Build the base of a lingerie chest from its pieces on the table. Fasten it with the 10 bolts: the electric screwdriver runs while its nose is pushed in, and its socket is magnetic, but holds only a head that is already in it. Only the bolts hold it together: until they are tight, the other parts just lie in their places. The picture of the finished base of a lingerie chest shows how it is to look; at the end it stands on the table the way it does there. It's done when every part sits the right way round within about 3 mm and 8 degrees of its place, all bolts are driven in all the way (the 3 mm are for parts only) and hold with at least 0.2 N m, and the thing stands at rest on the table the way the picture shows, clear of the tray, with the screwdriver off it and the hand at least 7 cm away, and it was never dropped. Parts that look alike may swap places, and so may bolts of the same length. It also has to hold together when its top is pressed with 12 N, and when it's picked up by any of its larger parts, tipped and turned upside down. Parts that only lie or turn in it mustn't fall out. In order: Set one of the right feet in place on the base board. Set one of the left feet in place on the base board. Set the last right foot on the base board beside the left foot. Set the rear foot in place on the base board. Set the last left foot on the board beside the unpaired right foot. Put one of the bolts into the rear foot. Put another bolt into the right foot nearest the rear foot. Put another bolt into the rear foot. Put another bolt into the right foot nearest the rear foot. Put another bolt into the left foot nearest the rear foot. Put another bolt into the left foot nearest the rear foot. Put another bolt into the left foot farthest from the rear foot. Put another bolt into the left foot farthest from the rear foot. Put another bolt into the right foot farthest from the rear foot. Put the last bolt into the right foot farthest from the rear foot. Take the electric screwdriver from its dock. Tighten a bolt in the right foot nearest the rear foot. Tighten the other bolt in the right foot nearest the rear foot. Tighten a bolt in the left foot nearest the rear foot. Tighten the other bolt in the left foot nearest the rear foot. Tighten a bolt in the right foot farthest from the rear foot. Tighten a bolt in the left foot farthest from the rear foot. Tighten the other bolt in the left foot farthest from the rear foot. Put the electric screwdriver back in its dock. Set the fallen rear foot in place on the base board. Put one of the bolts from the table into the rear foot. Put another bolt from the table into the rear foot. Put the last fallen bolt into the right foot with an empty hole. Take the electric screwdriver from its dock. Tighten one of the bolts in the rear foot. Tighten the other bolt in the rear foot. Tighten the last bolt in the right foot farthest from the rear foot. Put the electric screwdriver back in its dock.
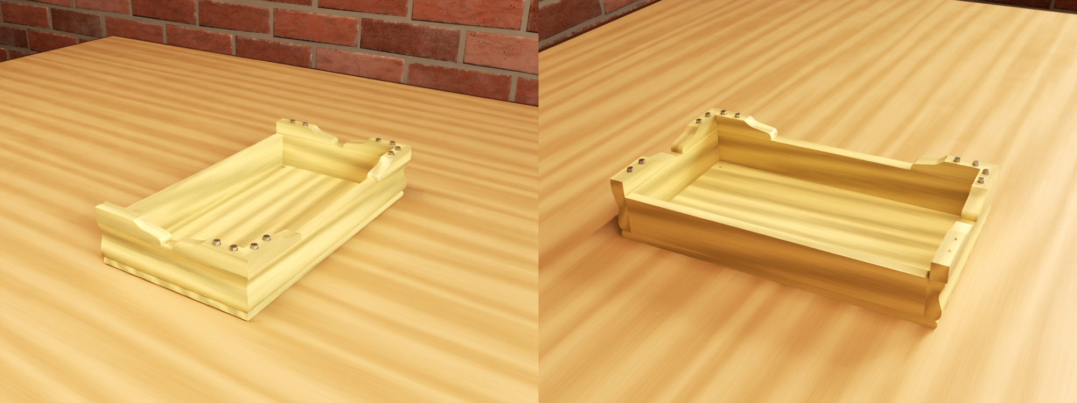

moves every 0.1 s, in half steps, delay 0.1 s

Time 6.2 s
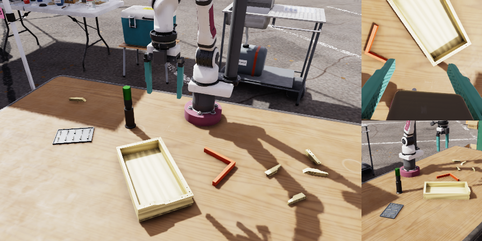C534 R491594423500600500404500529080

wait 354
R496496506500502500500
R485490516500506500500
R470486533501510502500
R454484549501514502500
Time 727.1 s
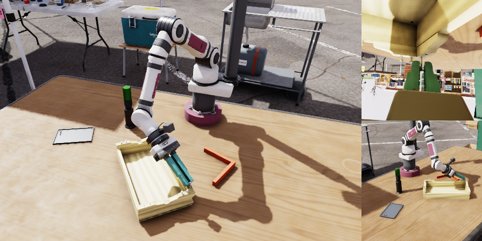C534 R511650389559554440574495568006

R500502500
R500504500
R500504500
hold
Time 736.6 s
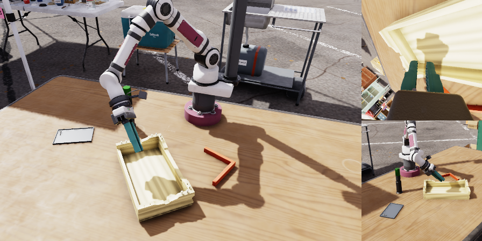C534 R469641416539572442518556581012

R403504560492466546500
R403506560493466545500
R404508562493464545500
R404510562495462544500
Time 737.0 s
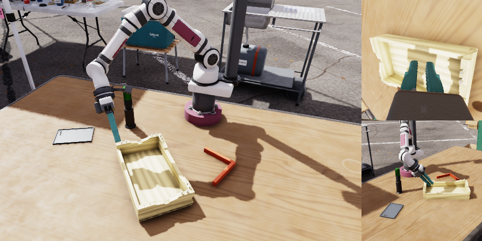C534 R449641428529578445480561577012

R404510562497462544500
R404510562497464544500
R405510559499462543500
R403514560502462544500
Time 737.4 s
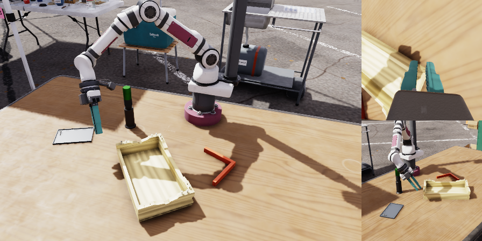C534 R430643441519584449443552564012

R403516560504462544500
R403518560503460542500
R405520559505460541500
R405526561507460542500
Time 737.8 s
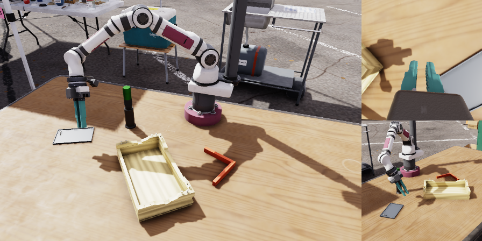C534 R411645453508588454416531544012

R405530561507458542500
R410534557508460540500
R417542552510462537500
R431546543509468531500
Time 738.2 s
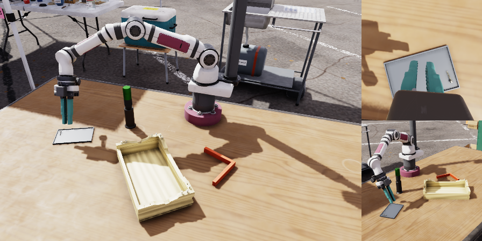C534 R393651466497591459402505518012

R448546532509474524500
R467538519506484517500
R482528509504492509500
R492516501
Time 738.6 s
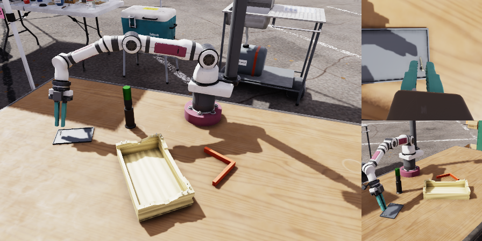C534 R382659473489592463401488499012

R497508499
hold
hold
R500500500501500502500
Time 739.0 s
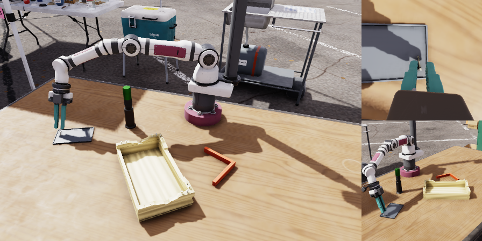C534 R381662473488592463401486497012

hold
R500500500
hold
hold
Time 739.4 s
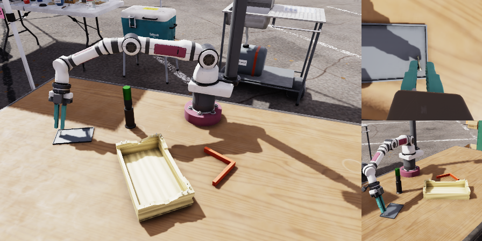C534 R381661473488592463401486497012

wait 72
R500502500
R500512500
R500520500
R497520499
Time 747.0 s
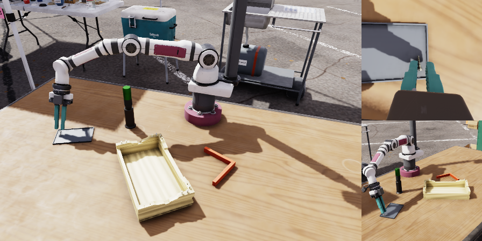C534 R381663473488592463401486497012

R497516499
R500510500
R500504500
R504502500
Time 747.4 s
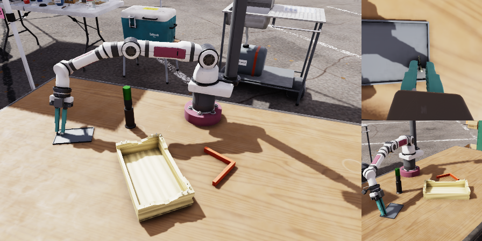C534 R381666473488592463401486497012

R509500501
R509500501
R509502501
R504504500
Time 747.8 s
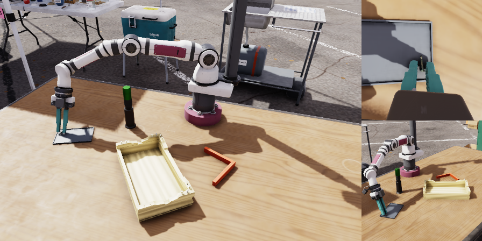C534 R382666473488592463401486497012

R502506499
hold
R500504500500500500495
hold
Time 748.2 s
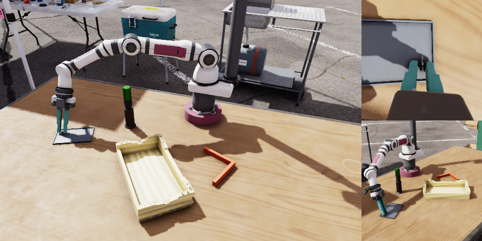C534 R383667473488592463401486497012

hold
hold
R500504500500500500497
hold
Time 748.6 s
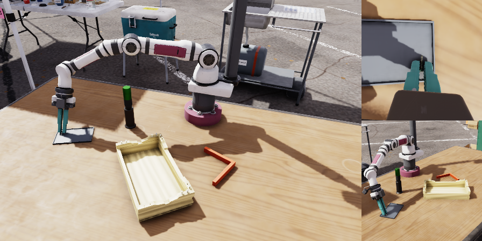C534 R383667473488592463401486497006

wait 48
R500502500
R501494497499502498500
R507482495499504496500
R518464487498510488500
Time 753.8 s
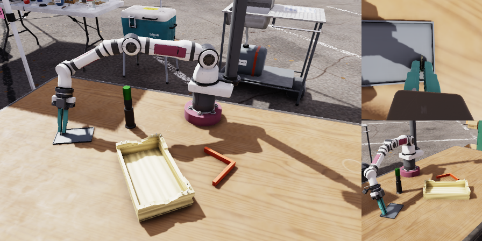C534 R383666473488592463401487498006

R533452479497514480500
R551448466498522471500
R567448458497526465500
R581454448498530460500
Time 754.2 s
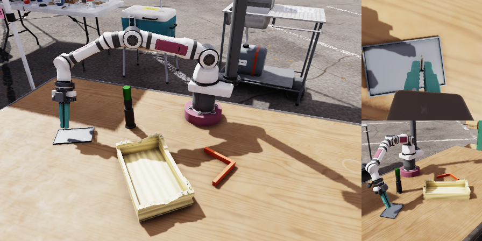C534 R391656467497592462401501511006

R588462444499530458500
R593470441503530456500
R596474443503530456500
R598478442505530456500
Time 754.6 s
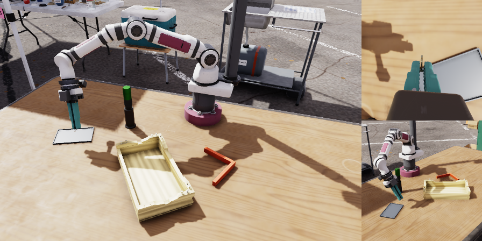C534 R408649456514591461410528532006

R597480440507530455500
R597482440510530453500
R596482443511528455500
R596486443514528456500
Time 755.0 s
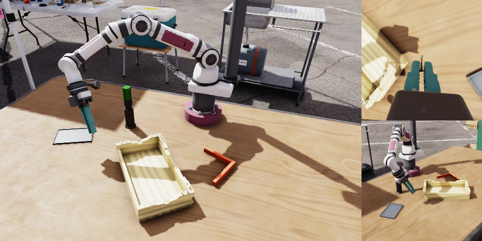C534 R427645444532586460431550552006

R593488441515528456500
R593490441517526455500
R595490441518524457500
R597492440521524458500
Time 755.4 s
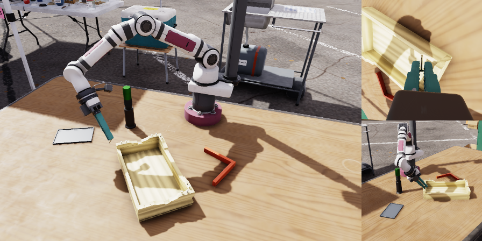C534 R446643432549578461459560569006

R595494441522524457500
R594494443522522457500
R594496443525522459500
R594496443527520458500
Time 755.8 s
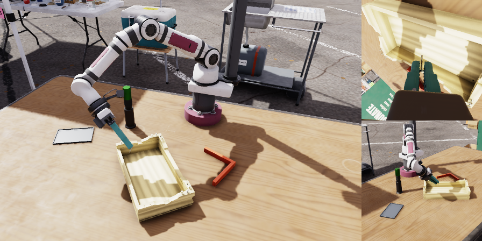C534 R466642420564568464488555583006

R593496441529518459500
R593498441529518459500
R592502442530516461500
R593506441532514460500
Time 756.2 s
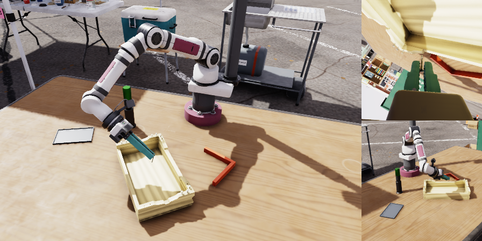C534 R485642408577555467513536592006

R592508442533514462500
R585514447532512465500
R575518455531510469500
R558522466523506476500
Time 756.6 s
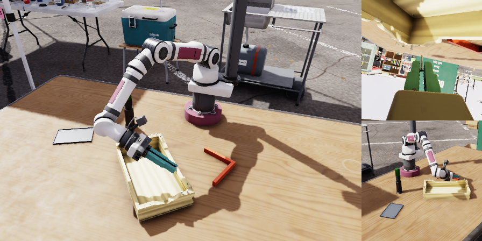C534 R503644397587542472527509596006

R540522474515506484500
R520518486509504490500
R508514493
hold
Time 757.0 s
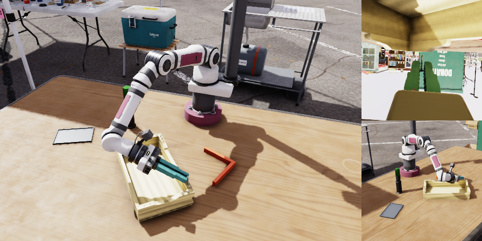C534 R510648393590535474530496595006

hold
hold
hold
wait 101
R499498503504500509500
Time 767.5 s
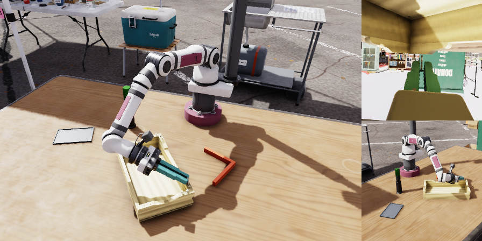C534 R510649392590535473530496595006

R498498505505500519500
R497498503504498518500
R498502501
R500504500
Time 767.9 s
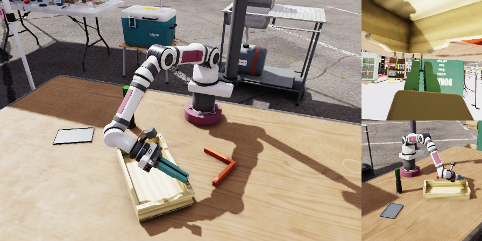C534 R509649393586544475530497595006

R500504500
R500504500
hold
R500502500
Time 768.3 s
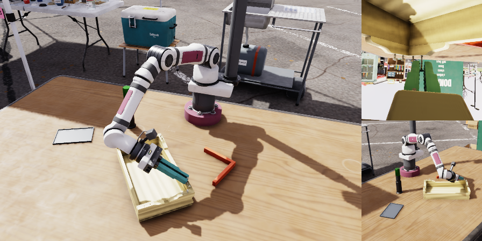C534 R509650393586545475529497596006

hold
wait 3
R499502498
hold
R500504500
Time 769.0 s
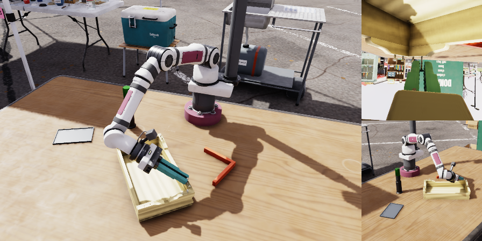C534 R509650393586545475529497596006

hold
hold
hold
hold
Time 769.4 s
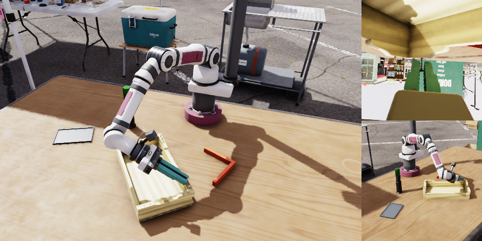C534 R509650393586544475529497596006

hold
hold
hold
R500502500
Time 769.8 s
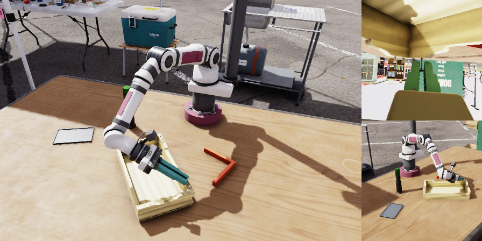C534 R509650393586545475529497596006

hold
R500502500
R500502500500500500505
hold
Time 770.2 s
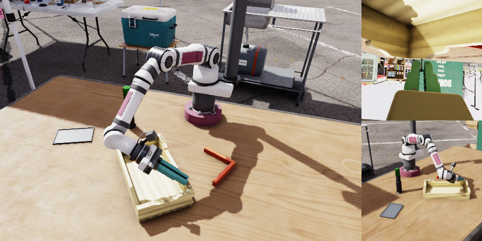C534 R509651393586544475529497596006

hold
hold
hold
hold
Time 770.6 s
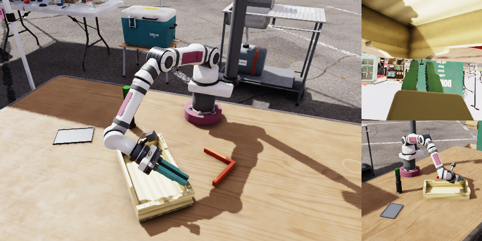C534 R509651393586544475529497596011

hold
hold
hold
hold
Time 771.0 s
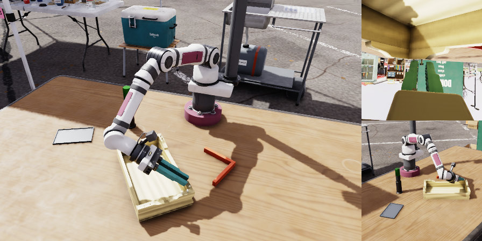C534 R509651393586544475529497596011

hold
hold
hold
hold
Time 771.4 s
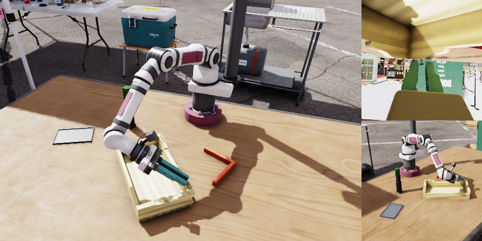C534 R509651393586545475529497596011

hold
hold
hold
hold
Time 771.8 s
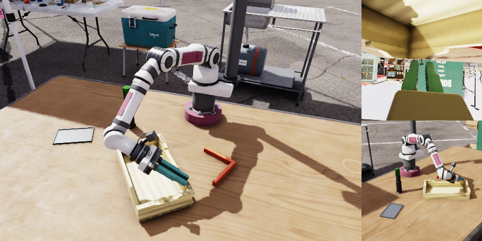C534 R509651393586544475529497596011

hold
hold
hold
hold
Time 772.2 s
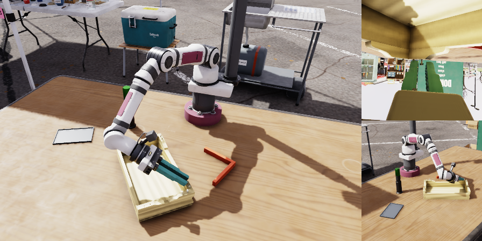C534 R509651393586544475529497596011

hold
hold
hold
hold
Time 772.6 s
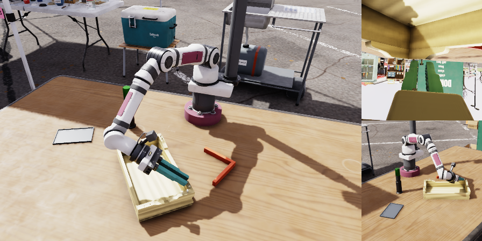C534 R509651393586544475529497596011

hold
hold
hold
hold
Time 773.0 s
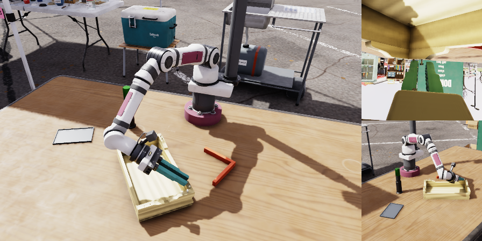C534 R509651393586544475529497596011

hold
hold
hold
hold
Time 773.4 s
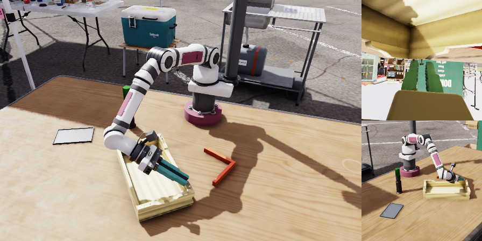C534 R509651393586545475529497596011

hold
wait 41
R500492500
R499482503499500503500
R491464505496498508500
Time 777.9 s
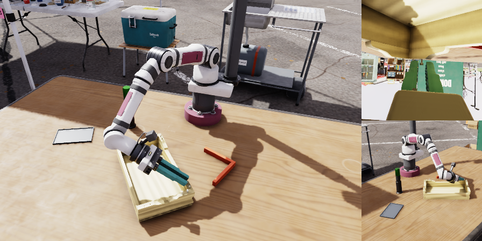C534 R509650393586544475529497595011

R482448509492494514540
R470434516488490519540
R458426524486486525540
R447426535483482530540
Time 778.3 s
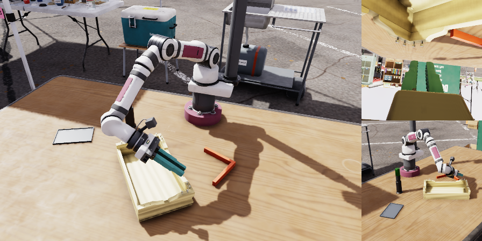C534 R506641395582551475526504596018

R440432544484480532500
R432440551484478532500
R427446557486478531500
R425452562486476531500
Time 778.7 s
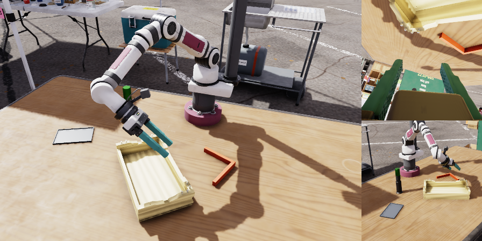C534 R494626403573565478512520597058

R427458568488476530500
R427464574488474530500
R430470580490474531500
R433474583492474531500
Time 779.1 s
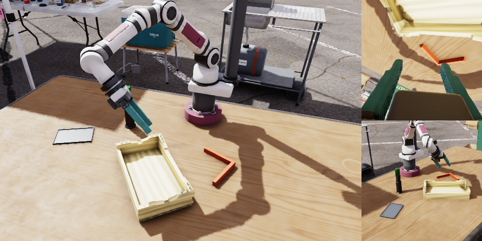C534 R479617417560578481491530595058

R437476588492472531500
R441480593494470530500
R444482596496470529500
R447486599498470529500
